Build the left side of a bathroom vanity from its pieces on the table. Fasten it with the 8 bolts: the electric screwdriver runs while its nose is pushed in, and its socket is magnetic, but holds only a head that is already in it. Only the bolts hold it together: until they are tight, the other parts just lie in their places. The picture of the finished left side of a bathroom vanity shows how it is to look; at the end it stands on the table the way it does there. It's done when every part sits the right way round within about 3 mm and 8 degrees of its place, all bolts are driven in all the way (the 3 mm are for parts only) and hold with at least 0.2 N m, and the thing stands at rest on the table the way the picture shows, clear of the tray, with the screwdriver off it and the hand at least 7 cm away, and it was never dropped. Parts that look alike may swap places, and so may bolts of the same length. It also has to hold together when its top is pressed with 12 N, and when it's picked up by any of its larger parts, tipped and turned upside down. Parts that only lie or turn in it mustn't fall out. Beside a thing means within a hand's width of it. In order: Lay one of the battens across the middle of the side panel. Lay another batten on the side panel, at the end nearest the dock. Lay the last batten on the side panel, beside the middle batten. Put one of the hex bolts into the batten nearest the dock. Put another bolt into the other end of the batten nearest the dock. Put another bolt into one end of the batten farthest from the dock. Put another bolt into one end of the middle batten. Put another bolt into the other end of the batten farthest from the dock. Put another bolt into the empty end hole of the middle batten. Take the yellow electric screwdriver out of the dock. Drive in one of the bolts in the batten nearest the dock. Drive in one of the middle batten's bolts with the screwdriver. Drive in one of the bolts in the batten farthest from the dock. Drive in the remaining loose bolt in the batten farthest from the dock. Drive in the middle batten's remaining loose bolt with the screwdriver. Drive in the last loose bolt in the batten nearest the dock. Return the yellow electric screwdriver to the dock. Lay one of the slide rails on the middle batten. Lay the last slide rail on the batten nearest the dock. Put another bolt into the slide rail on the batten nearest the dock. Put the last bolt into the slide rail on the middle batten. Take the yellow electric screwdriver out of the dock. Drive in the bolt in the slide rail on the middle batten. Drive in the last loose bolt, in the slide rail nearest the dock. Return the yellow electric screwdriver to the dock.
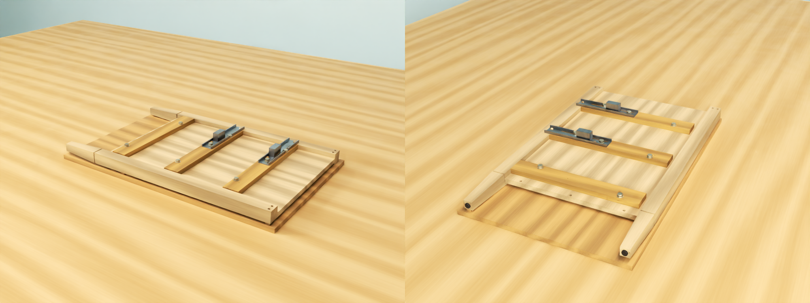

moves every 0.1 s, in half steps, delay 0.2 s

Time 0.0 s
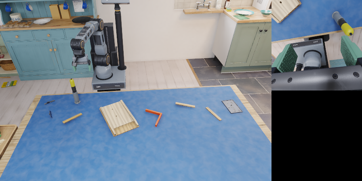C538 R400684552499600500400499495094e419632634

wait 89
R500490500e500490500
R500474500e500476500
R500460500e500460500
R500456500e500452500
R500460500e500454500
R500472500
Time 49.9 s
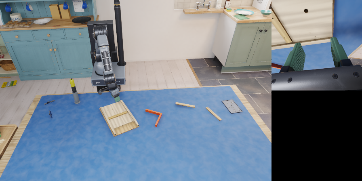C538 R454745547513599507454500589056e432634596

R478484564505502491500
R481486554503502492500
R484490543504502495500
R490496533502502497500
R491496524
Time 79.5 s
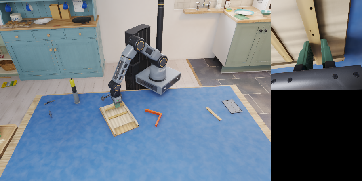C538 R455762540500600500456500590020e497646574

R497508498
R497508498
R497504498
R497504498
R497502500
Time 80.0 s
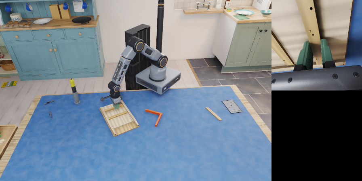C538 R454764539499600499456501590020e495648573

hold
R499500502
R500500500500500500500
hold
R501502498
R502502497
hold
R503500500
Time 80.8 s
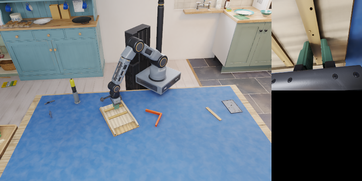C538 R454764539499600499456501590020e495648573

hold
R502500501
hold
R502500501
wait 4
R500500500
hold
R498502499
hold
R500504500
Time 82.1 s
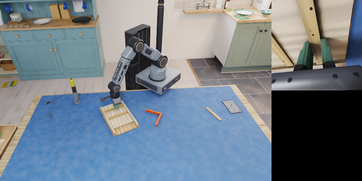C538 R454764540499600499456500590020e495648573

R500504500
R500504500
hold
hold
hold
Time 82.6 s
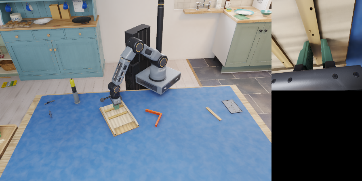C538 R454765539500600499456500590020e495649572

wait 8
R500500500500500500514
R500500500500500500511
hold
hold
hold
R500492500
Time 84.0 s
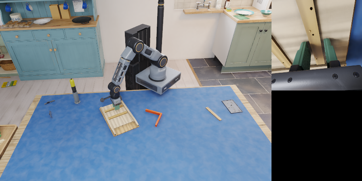C538 R454765539500600499456501590031e495649572

R500482500500500500525
R500476500
R500478500
R500480500
R500484500
hold
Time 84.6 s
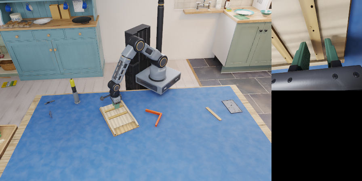C538 R454761539500600499456501590039e496646574

hold
hold
R500498500
hold
hold
hold
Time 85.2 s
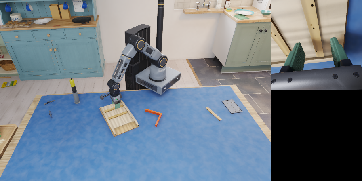C538 R454759539500600499456500590056e497645575

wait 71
R503498500500500500520
R508486499500498500500
R518474499
R537470501502494497500
R557470499505490494500
R579472494507488491500
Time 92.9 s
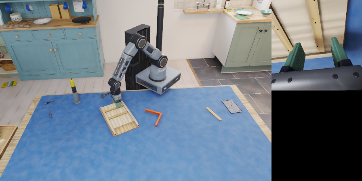C538 R457755539500600499455500589059e499643575

R593474489510486487500
R601478488511482486500
R604480491512480484500
R605480493514478486500
R602482497514476486500
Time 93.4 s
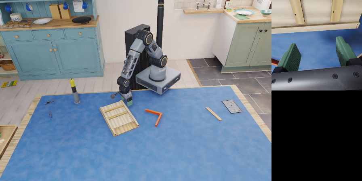C538 R479748537509599508443498582076e510636576

R605484496516474487500
R609488494514472488500
R611490496516472490500
R609492497516470490500
R605494496515468491500
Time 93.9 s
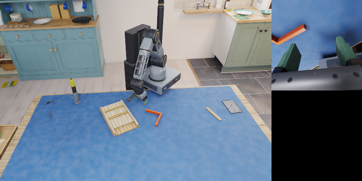C538 R507744535515596524425496566076e522633574

R603494495516468492500
R601494495515468494500
R600496493515468494500
R599498494514466496500
R600498493512466497500
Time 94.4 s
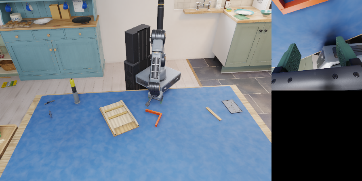C538 R534742534511591541409493541076e534633569

R600496493512468497500
R600494493510470497500
R600498493510470497500
R601502495508470499500
R599504494507472498500
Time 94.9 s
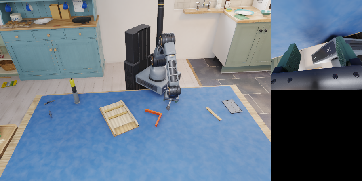C538 R560741532499585552401492512076e548637563

R601504495507472498500
R602502494504474498500
R605500493504476498500
R606498492502478497500
R604500491501480496500
